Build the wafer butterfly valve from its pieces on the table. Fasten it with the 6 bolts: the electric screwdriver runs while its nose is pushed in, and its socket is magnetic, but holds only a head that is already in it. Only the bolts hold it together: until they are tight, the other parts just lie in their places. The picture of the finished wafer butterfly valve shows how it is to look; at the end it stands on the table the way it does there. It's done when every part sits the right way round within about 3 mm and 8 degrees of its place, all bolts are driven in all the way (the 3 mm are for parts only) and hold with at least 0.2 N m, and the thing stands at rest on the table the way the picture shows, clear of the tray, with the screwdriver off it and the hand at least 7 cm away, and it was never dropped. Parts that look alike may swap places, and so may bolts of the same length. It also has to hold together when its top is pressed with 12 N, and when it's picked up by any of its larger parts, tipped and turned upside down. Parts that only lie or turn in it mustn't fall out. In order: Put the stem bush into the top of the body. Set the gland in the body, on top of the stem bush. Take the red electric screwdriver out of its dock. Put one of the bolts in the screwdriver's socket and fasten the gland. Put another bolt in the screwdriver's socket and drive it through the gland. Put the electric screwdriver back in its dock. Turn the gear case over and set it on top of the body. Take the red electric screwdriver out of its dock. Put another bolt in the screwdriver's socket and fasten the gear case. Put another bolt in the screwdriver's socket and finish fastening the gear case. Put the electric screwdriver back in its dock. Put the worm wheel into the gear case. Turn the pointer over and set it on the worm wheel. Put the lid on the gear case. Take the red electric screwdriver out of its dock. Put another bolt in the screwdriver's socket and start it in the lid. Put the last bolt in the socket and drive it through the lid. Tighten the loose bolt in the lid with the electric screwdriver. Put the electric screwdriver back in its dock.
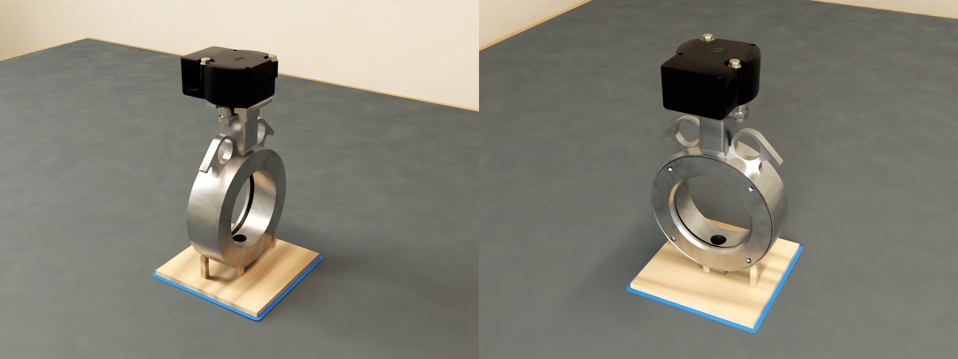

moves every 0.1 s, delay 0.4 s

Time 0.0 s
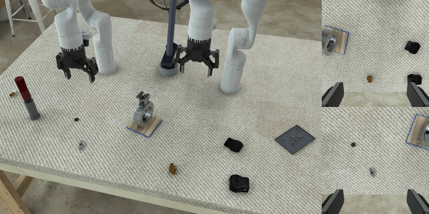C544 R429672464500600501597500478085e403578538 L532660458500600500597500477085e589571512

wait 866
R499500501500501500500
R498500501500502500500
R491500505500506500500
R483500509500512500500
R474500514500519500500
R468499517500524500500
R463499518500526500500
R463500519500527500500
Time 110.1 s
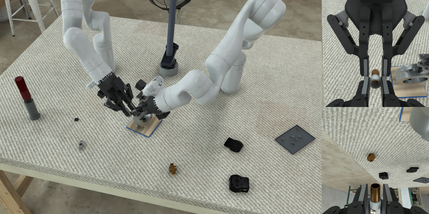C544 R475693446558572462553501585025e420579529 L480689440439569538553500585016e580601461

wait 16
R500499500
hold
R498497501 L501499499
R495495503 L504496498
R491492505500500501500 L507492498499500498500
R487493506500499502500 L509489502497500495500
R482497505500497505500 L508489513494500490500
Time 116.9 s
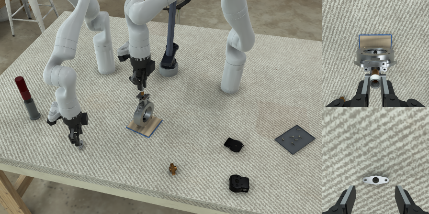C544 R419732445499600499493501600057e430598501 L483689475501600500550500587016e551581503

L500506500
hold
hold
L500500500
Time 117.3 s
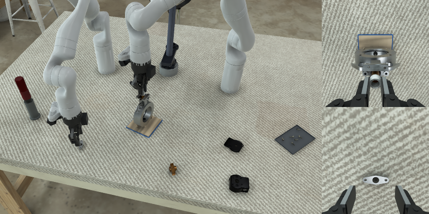C544 R419731445499600499493501600057e430598501 L484695474501600500550500587016e550582502

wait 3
L500501500
L500502501
L500503501
L500503500
L500502500
L500502500
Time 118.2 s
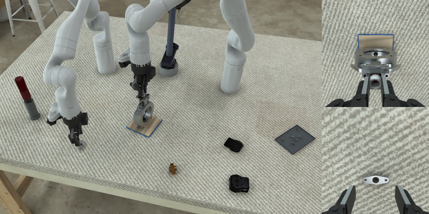C544 R419731445499600499493501600057e430598501 L484696474501600499549500587016e549582502

L500502500
L500503500
L500503500
L500503500
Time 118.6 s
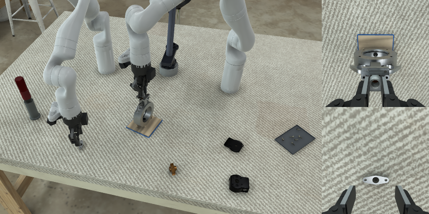C544 R419731445499600499493501600057e430598501 L484697475501600499549500587016e549582502

L500503500
L500504500
L500505500
hold
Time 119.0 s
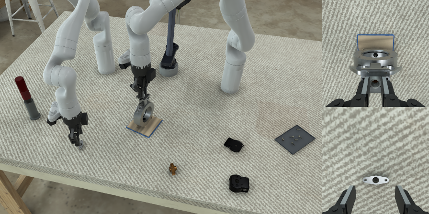C544 R419731445499600499493501600057e430598501 L483698475501600499549500587016e549583502

hold
L500504500
hold
L500503500
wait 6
Le503502491
hold
hold
hold
hold
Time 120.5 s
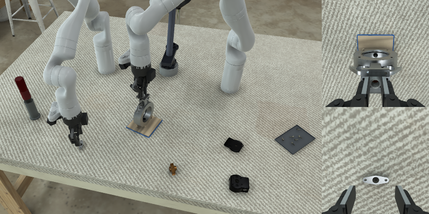C544 R419731445499600499493501600057e430598501 L483698475501600499549500587016e549583500

hold
L500503500500500500515
L500502500500500500511
L500501500
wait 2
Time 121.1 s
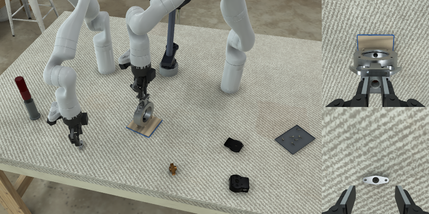C544 R419731445499600499493501600057e430598501 L483698475501600500549500587016e550583499

hold
hold
hold
hold
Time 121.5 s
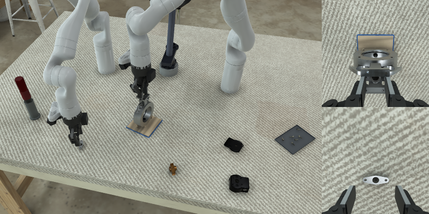C544 R419731445499600499493501600057e430598501 L484698475501600500549500587028e550583499

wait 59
R500501500
R500504500
R500509500
R500514501
R500517501
R500516500
R500512500
R500507500500500500500
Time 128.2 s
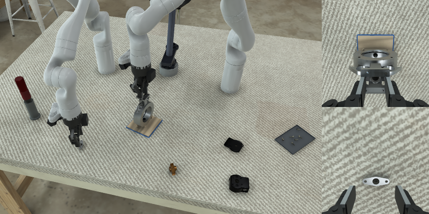C544 R419734445499600499493501600057e430600499 L484698475501600500549500587028e550583499

R500505500
hold
hold
hold
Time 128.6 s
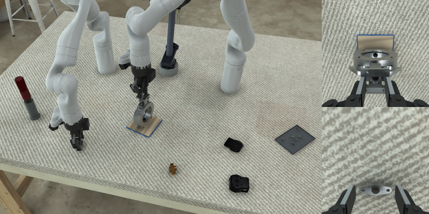C544 R419740445499600500493500600057e430603497 L484698475501600500549500587028e550583499

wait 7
R500500500500500500493
hold
hold
hold
R500500500500500500489
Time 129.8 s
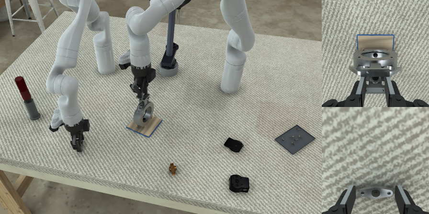C544 R419741445499600500493500600057e430603496 L484698475501600500549500587028e550583499

hold
hold
hold
R500500500500500500492
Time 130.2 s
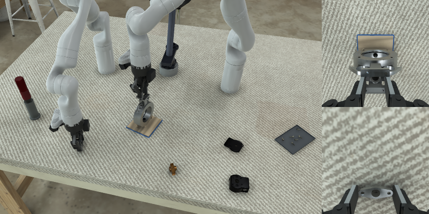C544 R419741445499600500493500600047e430603496 L484698475501600500549500587028e550583499

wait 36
R500499500 L500500500
L500499500
R500496500 L500496500
R500492500 L500491500
R501485500 L503486500500499500500
R503480501500501500500 L508484499500495500500
R509475504501502500500 L516488497500490500500
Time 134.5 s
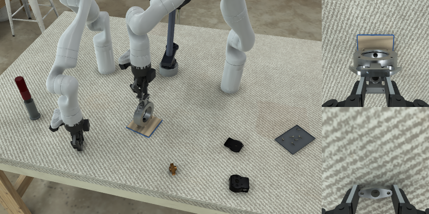C544 R419741445499600500493500600047e430603497 L484698475501600500549500587027e550583499

R519474509501505500500 L526496496500483500500
R529474514501507500500 L535504495500477500500
R536475518500509500500 L538507495500475500500
R539475519500510500500 L540508496500474500500
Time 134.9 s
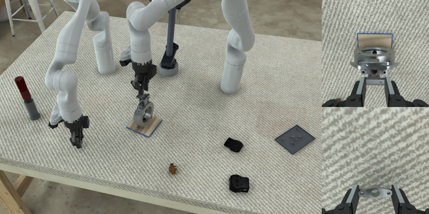C544 R420733445499600499494501600047e432598501 L486692474500600499545500589027e554580502

R541475520501511499500 L541508495500473500500
R540475520501511499500 L541508495500473500500
R537477519501510500500 L541510494500473500500
R537478518501509500500 L540510494500473500486
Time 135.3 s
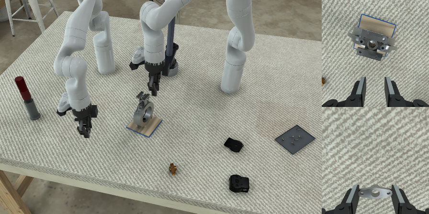C544 R433722452500600500505500600047e441590512 L501694473501600500513500599027e562576507

R539477519501510499500 L540509494500473500500
R541476519501510499500 L540509494500474500500
R542475519501510500500 L541510494500474500500
R542475519501510500500 L541510494500473500500
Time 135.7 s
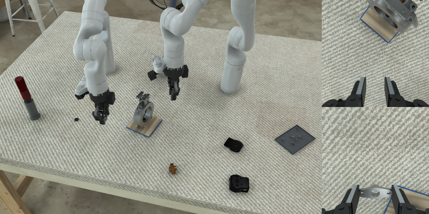C544 R450712460500600500521500598047e449584523 L519698470501600500473500596027e570573511

R541475519501510499500 L541509495499473500500
R537479517501510499500 L541510496499474499500
R532486515501508499500 L541510496500474499500
R523496511501506500500 L539509495500474500500
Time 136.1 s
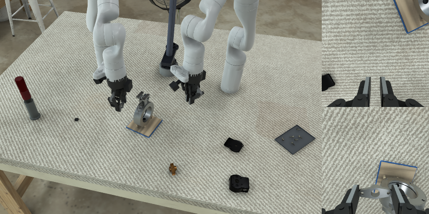C544 R467702468501600501536498593047e455580534 L536702468500600501437500578013e575571514

R512505506 L537508495500475500500
R505508502 L537508495500476500500
R501506501 L538509495500475500500
R500503500 L540510495500474500500
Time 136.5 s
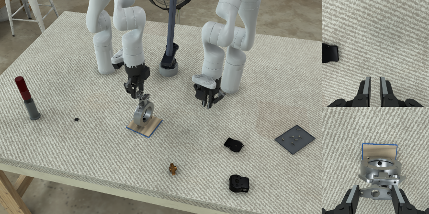C544 R482694475502600502548498588047e458578540 L554706466500600501412500547013e579571516

L541510494500473499500
R500500500500501500500 L541509494499473499500
L540509495499473499500
L541510495500473500500
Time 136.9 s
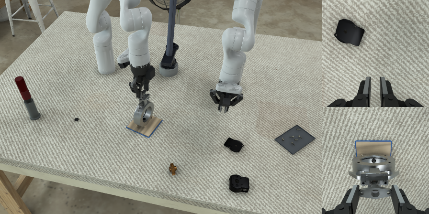C544 R485696476502600502549497587047e459579539 L570710464499600501401499512013e581571514

L541510495500474500500
L541510495500474500500
L541510495500473500500
L541510495500473499500
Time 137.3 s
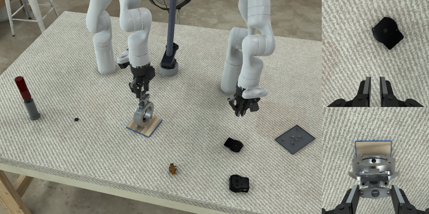C544 R485696476502600502550497587047e459579540 L587714462500600500404500471013e583572508

L541509495500474499500
L541509495500474500500e509510477
L541509494499473500500
L541509495500473500500
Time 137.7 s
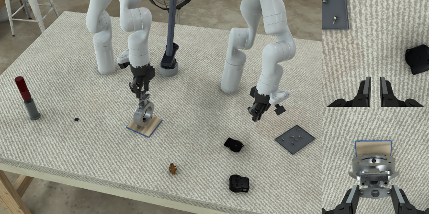C544 R485696476502600502550497587047e459579540 L605719460499600500423500436013e587575500

L541509495500473500500
L538511495500475500500
L532513495500479499500
L524514497500484499500
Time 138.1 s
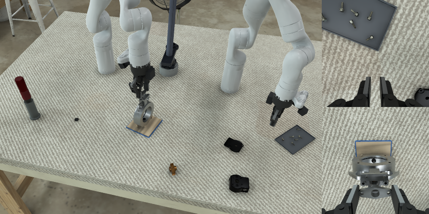C544 R485696476502600502550497587047e459579540 L622723458499600500454499411013e592579490

L514514498500490500500
L506512499499495500500
L502507500
L501503500
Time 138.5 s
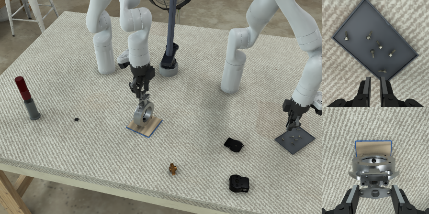C544 R484696476502600502550497587047e459579540 L637728456500600500487500401013e599585480

hold
hold
hold
hold
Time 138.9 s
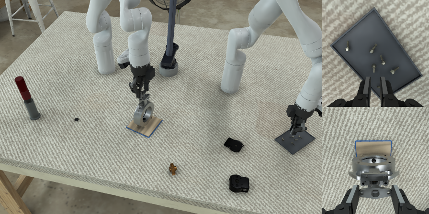C544 R485696476502600502550497587047e459579540 L640732456499600499494499400013e601587478

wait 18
R500501500
R500501500500499500500
R499502500
R499503500501499500500
R499503500
